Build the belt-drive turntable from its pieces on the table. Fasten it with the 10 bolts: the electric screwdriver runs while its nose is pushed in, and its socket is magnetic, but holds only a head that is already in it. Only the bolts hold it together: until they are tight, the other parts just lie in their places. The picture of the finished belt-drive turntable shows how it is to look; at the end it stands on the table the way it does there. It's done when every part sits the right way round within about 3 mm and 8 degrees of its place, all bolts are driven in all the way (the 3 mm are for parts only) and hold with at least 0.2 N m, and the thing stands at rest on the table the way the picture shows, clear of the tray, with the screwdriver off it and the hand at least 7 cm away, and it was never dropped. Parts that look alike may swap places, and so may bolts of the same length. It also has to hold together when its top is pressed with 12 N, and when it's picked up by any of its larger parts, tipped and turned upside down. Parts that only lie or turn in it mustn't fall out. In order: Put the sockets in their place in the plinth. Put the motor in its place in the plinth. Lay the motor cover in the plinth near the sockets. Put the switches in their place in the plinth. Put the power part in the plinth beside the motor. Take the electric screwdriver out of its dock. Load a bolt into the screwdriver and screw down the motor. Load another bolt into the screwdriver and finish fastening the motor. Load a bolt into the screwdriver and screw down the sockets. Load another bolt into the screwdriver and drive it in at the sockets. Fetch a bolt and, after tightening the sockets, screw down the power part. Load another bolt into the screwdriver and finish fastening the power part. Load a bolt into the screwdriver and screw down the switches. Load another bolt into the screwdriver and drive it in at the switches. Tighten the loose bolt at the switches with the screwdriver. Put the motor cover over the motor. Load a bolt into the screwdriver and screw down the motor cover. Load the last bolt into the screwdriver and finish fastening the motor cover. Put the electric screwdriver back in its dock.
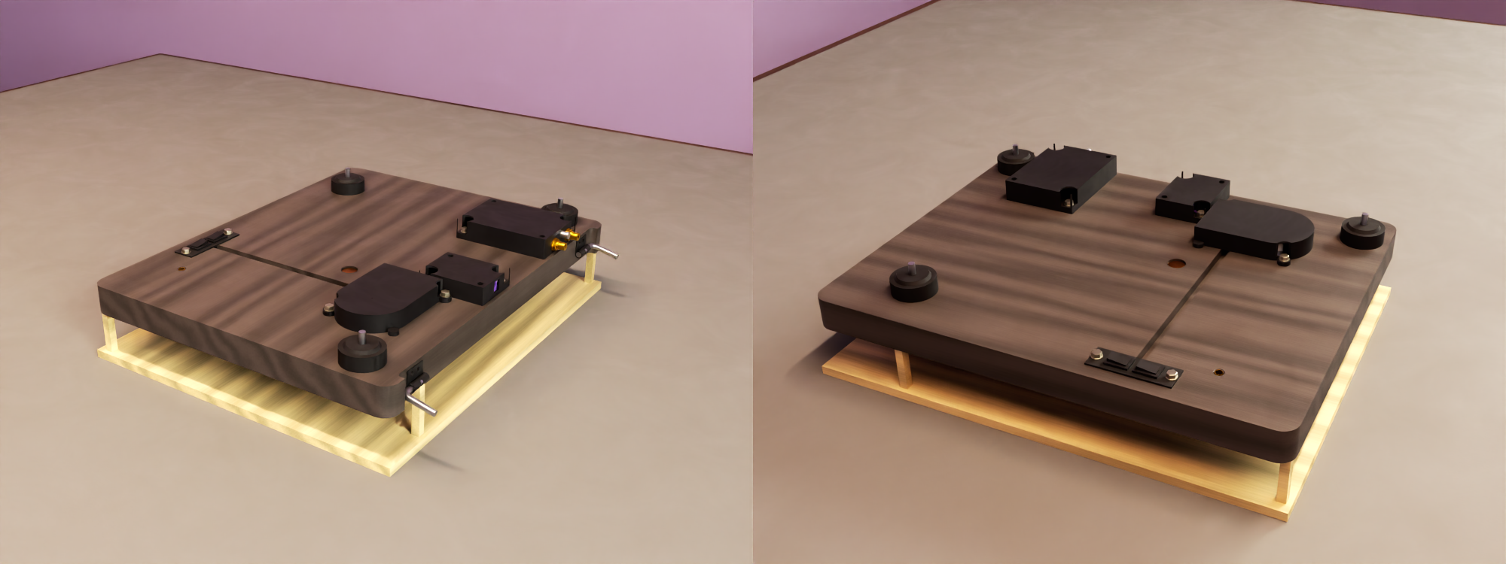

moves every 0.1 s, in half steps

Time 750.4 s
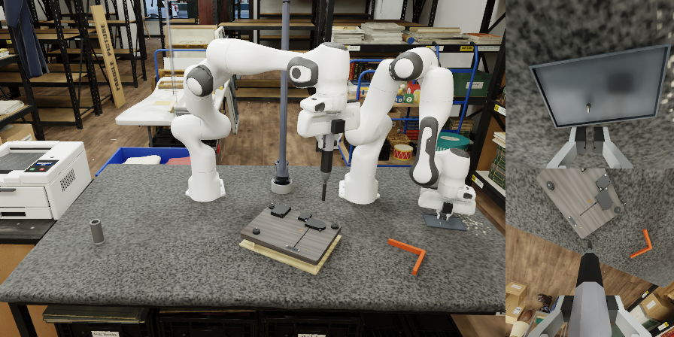C526 R558608514502600496592500540032e465569592 L693711570500600500594500465008e651563603

hold
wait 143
L498510500
L498522500500502500500
L498528500
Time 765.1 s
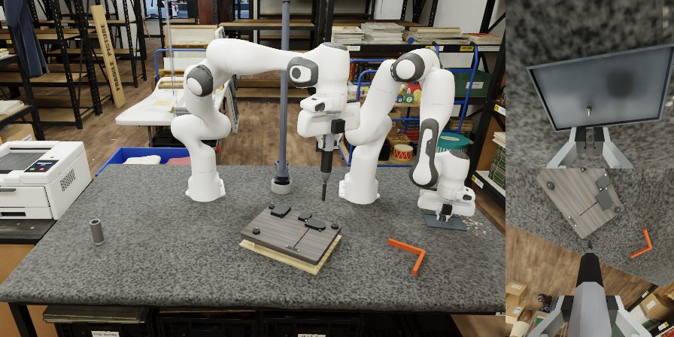C526 R558608514502600496592500540032e465569592 L693713570500600500594500465008e652564602

L500524500
L500518500
L500512502
L502508500
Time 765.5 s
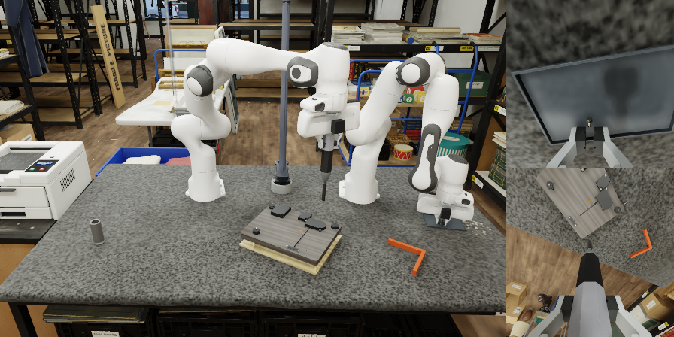C526 R558608514502600496592500540032e465569592 L692717571500600500593500464008e656567599

L502506500
hold
L500502500
L500502500
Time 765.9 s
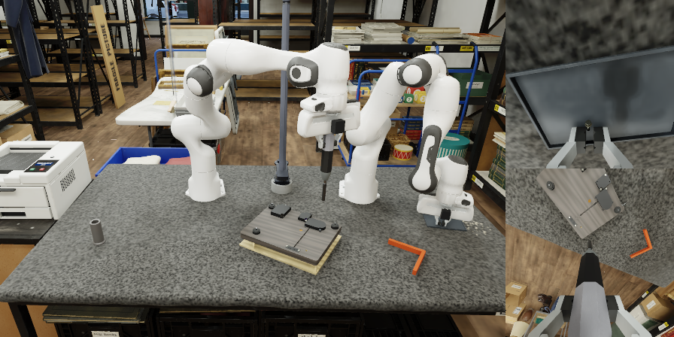C526 R558608514502600496592500540032e465569592 L693718570500600500593500464008e657567598

hold
L498502498
L498500498500500500497
hold
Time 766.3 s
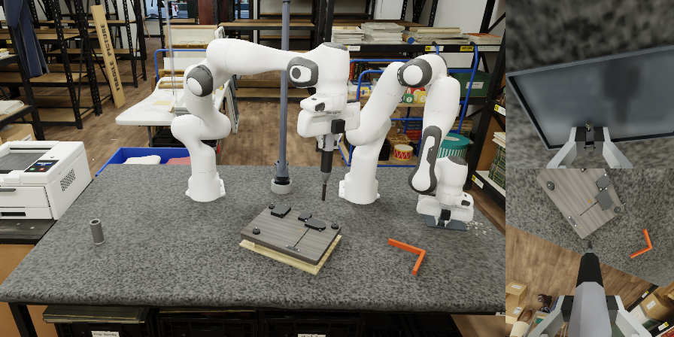C526 R558608514502600496592500540032e465569592 L692718570500600500593500464008e657568598

hold
L500500500500500500497
hold
hold
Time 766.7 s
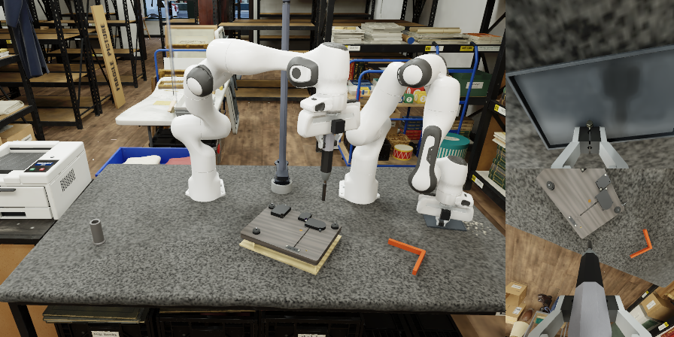C526 R558608514502600496592500540032e465569592 L693718570500600500593500465002e657568598

L500500500500500500504
hold
hold
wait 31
L500488500
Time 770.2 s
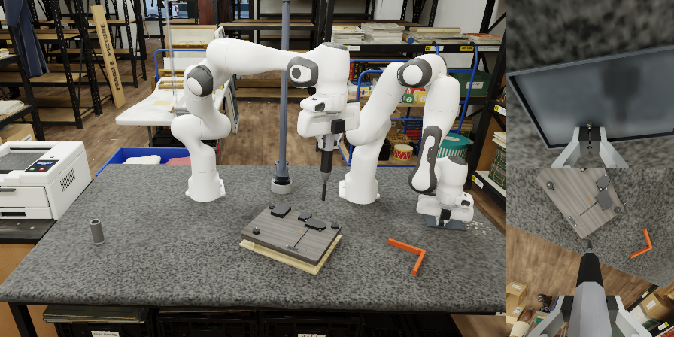C526 R558608514502600496592500540032e465569592 L693718570500600500593500465002e657568598

L498470500
L491448486502498500500
L479436469504494500500
L464440450512488497500
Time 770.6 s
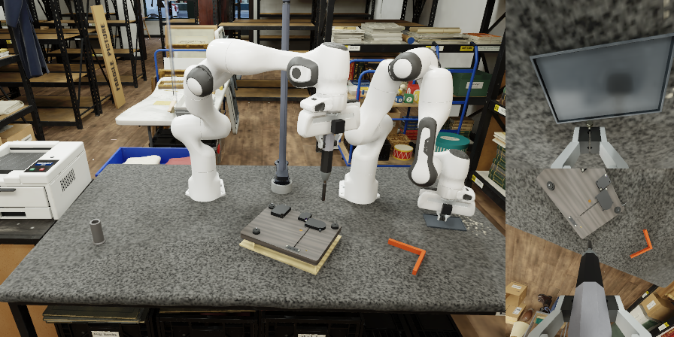C526 R558608514502600496592500540032e465569592 L690709567500600501594500467002e648562603

L455454440520484495500
L451462434524480493500
L449464430526478493500
L445468431528476495500
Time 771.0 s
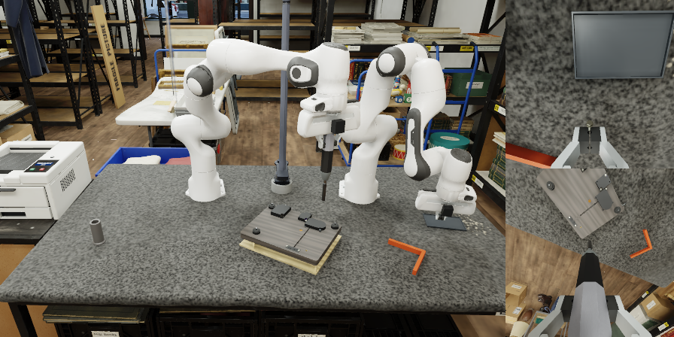C526 R558608514502600496592500540032e465569592 L680700554503599517598500481002e639559605

L439474433528476497500
L431476443528476499500
L426478453528476501500
L422476462528474501500
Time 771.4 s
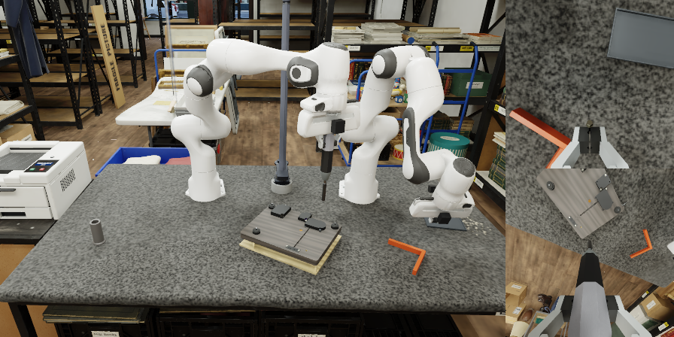C526 R558608514502600496592500540032e465569592 L669695543501594534600500497002e635561599

L418476468528474503500
L414474470528476505500
L415474476528476507500
L413474482528474507500
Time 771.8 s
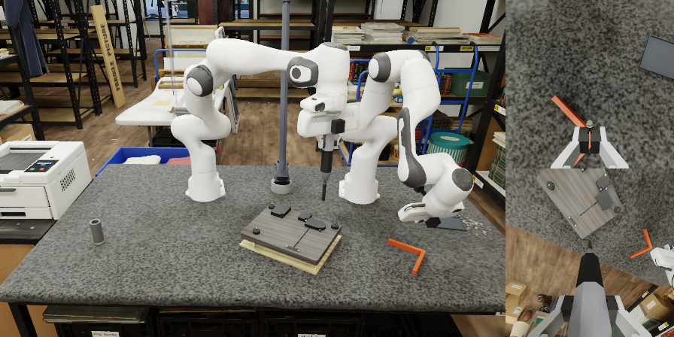C526 R558608514502600496592500540032e465569592 L649689536490584553598500518002e631563593

L411474486528474509500
L411478486529474511500
L411478484527474511500
L411478486527474513500
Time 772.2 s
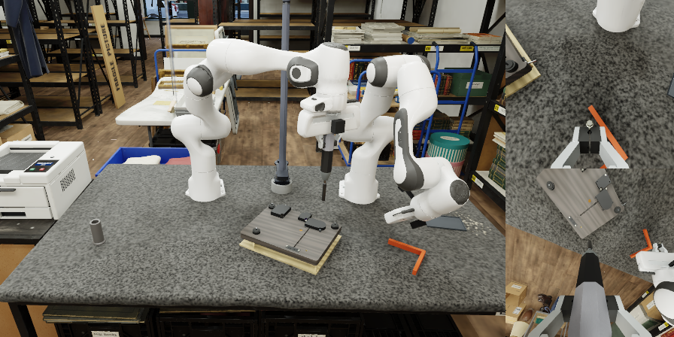C526 R558608514502600496592500540032e465569592 L631684533475572565593500536002e629566586

L409476486525474513500
L407478482525474515500
L407482478525474517500
L409486478525472519500
